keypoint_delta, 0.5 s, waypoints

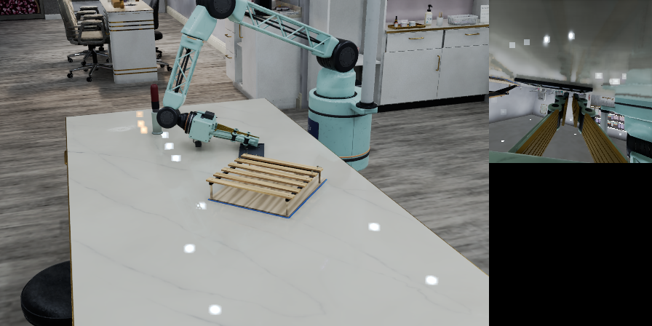R 22 752 2086, 96 26 -10, 10 0 99, 11. Base. Camera 786, 0 38 93, 100 1 0

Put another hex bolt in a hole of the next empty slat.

R500509498500500507499500499
